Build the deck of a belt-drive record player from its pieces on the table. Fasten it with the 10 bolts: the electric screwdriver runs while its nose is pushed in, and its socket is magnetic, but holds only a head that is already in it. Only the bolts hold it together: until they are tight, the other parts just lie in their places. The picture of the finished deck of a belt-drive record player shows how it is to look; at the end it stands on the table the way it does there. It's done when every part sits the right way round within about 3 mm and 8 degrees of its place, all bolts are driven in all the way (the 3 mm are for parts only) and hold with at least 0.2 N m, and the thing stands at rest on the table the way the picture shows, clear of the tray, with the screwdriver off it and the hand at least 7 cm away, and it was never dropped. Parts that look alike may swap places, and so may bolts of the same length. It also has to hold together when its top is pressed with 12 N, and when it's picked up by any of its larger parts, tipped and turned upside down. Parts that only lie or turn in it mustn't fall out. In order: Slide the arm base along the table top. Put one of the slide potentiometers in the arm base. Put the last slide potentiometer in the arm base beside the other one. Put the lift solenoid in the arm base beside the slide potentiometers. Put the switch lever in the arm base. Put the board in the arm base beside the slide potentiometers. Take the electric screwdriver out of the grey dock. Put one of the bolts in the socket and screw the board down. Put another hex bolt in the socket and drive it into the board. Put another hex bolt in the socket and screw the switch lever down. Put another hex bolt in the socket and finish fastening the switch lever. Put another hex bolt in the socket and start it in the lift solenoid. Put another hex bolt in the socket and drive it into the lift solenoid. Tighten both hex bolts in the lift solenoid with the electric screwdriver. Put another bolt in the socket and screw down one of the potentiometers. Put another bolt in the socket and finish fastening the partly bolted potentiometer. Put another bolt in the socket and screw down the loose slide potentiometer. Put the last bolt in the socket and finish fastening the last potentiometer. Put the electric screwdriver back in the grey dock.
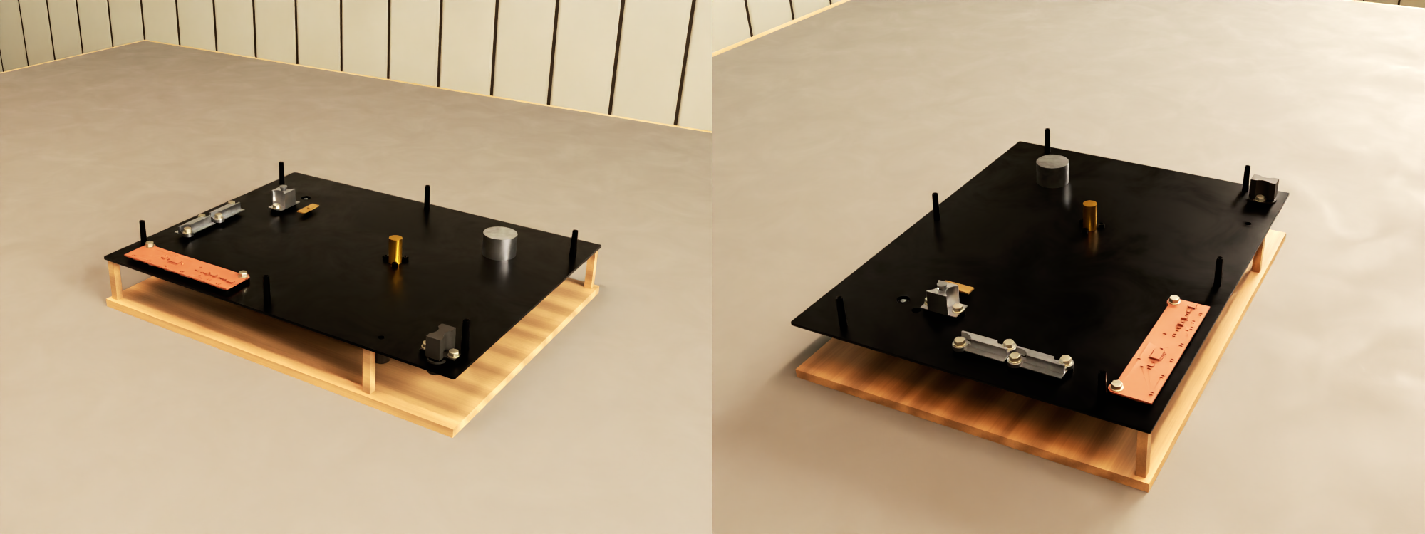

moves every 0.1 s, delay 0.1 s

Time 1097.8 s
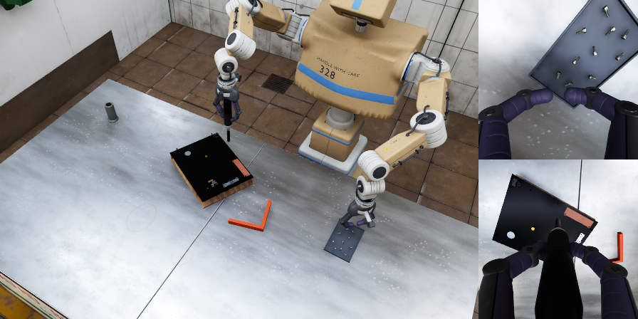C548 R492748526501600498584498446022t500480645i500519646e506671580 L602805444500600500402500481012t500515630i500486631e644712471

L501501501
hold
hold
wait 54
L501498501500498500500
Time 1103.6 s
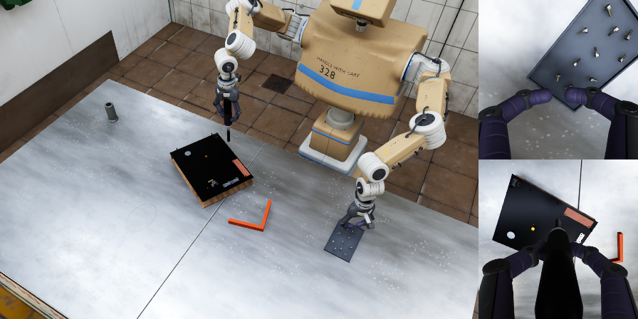C548 R492748526502600498584498446022t500480645i500519646e506671580 L602806444500600500402500481012t500515630i500486631e644712471

L501498501500494500500
L501499502500491500500
L501499502500490500500
L501499502500492500500
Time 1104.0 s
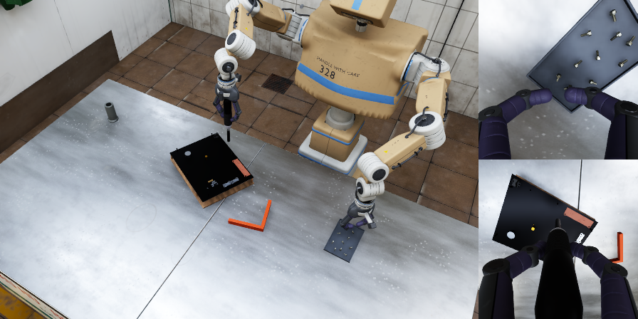C548 R492748526502600498584498446022t500480645i500519646e506671580 L602806444500600500405500470012t500515630i500486631e644713471

L501498502500495500500
hold
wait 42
L501500501t500499500i500501500
L501504501
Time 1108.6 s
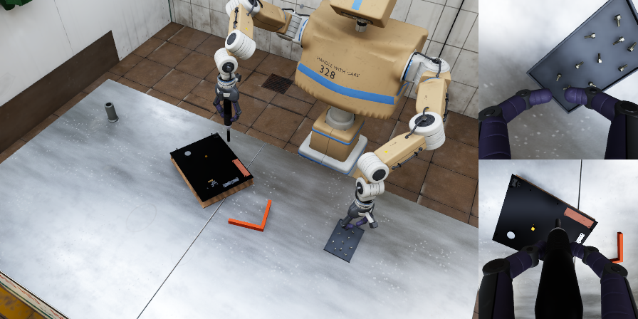C548 R492748526502600498584498446022t500480645i500519646e506671580 L602806444500600500406500466012t500515630i500486631e644713471

L501509501
L500512501i500501500
L500512502
L501509502
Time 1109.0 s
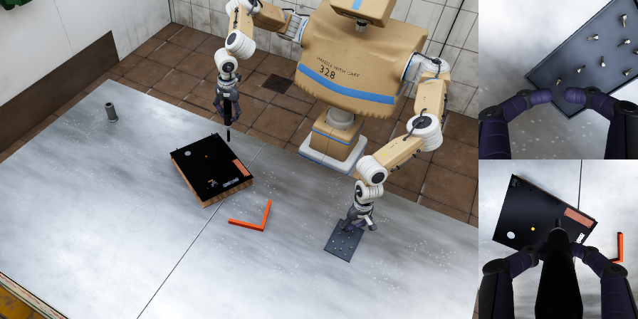C548 R492748526502600498584498446022t500480645i500519646e506671580 L602811444500600500406500466010t500514630i500487631e642717472

L501507502
hold
L501500501
hold
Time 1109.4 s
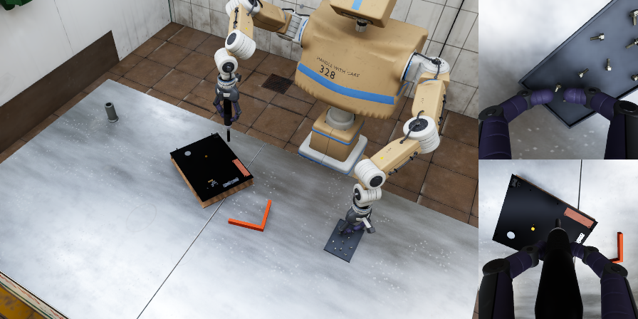C548 R492748526502600498584498446022t500480645i500519646e506671580 L601814444500600500406500466010t500514630i500487631e642718472

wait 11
L502498502
L503498501
hold
hold
